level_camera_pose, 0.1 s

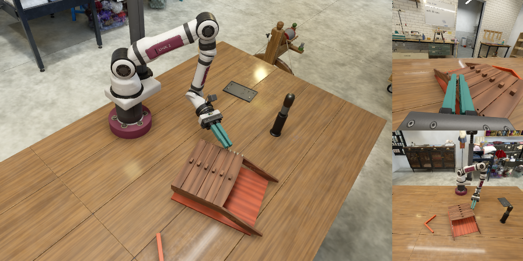R 171 727 641, 49 18 -85, -86 -1 -50, 6. Camera 829, 6 72 69, 100 -8 0
R543682410549518415414499450006

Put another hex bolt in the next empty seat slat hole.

R543683410549518415414499450000
